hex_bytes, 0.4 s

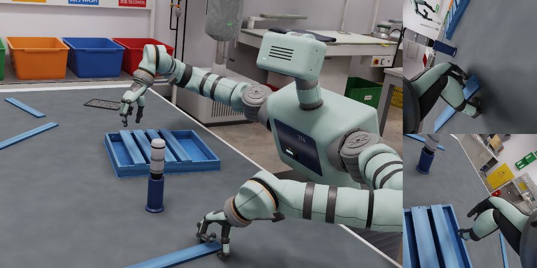R -167 430 1228, -1 100 0, -61 -1 -79, 22, tips 13 15 104, 12 63 106, 5 37 62. L 68 568 817, -19 97 -16, 64 0 -77, 31, tips 12 -9 91, 13 -68 91, 5 -36 62. Base. Camera 567, 3 35 94, 100 -9 0

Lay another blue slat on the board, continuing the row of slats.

7FC806805800800800BAB8008008008008008008008008007C9804722800800800BE18027DA7F580081E7F580080A7FA800800800
